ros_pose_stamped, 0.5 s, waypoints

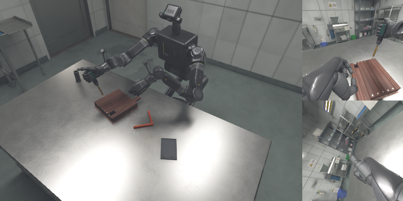R 798 -106 299, 88 47 -1, 44 -84 -31, 0, tips 65 95 80, 22 43 70, 5 42 70, -12 39 69, -29 46 72. L 585 88 188, 7 -55 -83, -100 -4 -6, 5, tips 17 -32 106, 18 -62 108, 6 -43 74, -10 -40 66, -21 -39 60. Base. Camera 1242 891 1059, -53 -51 -68, -70 72 1
right_pose: {position: {x: 0.7980, y: -0.1059, z: 0.2993}, orientation: {x: -0.707, y: -0.062, z: -0.648, w: 0.275}}
right_gripper: {position: 0.0000}
right_thumb: {thumb_x: 0.0648, thumb_y: 0.0952, thumb_z: 0.0799}
right_index: {index_x: 0.0221, index_y: 0.0426, index_z: 0.0696}
right_middle: {middle_x: 0.0049, middle_y: 0.0417, middle_z: 0.0698}
right_ring: {ring_x: -0.0117, ring_y: 0.0394, ring_z: 0.0691}
right_little: {little_x: -0.0289, little_y: 0.0460, little_z: 0.0720}
left_pose: {position: {x: 0.5850, y: 0.0884, z: 0.1882}, orientation: {x: 0.683, y: -0.670, z: 0.228, w: 0.181}}
left_gripper: {position: 0.0052}
left_thumb: {thumb_x: 0.0174, thumb_y: -0.0323, thumb_z: 0.1064}
left_index: {index_x: 0.0182, index_y: -0.0617, index_z: 0.1080}
left_middle: {middle_x: 0.0059, middle_y: -0.0433, middle_z: 0.0738}
left_ring: {ring_x: -0.0097, ring_y: -0.0402, ring_z: 0.0661}
left_little: {little_x: -0.0211, little_y: -0.0387, little_z: 0.0596}
base: {forward: 0.0000, left: 0.0000, turn_left: 0.000}

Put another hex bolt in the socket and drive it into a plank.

right_pose: {position: {x: 0.8036, y: -0.0503, z: 0.2914}, orientation: {x: -0.676, y: -0.214, z: -0.661, w: 0.246}}
right_thumb: {thumb_x: 0.0643, thumb_y: 0.0955, thumb_z: 0.0800}
right_index: {index_x: 0.0224, index_y: 0.0439, index_z: 0.0664}
right_middle: {middle_x: 0.0050, middle_y: 0.0434, middle_z: 0.0667}
right_ring: {ring_x: -0.0122, ring_y: 0.0398, ring_z: 0.0657}
right_little: {little_x: -0.0291, little_y: 0.0462, little_z: 0.0710}
left_pose: {position: {x: 0.5325, y: 0.2021, z: 0.2351}, orientation: {x: 0.659, y: -0.731, z: 0.173, w: 0.031}}
left_gripper: {position: 0.0054}
left_thumb: {thumb_x: 0.0174, thumb_y: -0.0326, thumb_z: 0.1067}
left_index: {index_x: 0.0177, index_y: -0.0617, index_z: 0.1082}
left_middle: {middle_x: 0.0057, middle_y: -0.0433, middle_z: 0.0737}
left_ring: {ring_x: -0.0097, ring_y: -0.0402, ring_z: 0.0654}
left_little: {little_x: -0.0210, little_y: -0.0388, little_z: 0.0589}
base: {forward: -0.0001, left: 0.0001, turn_left: 0.000}
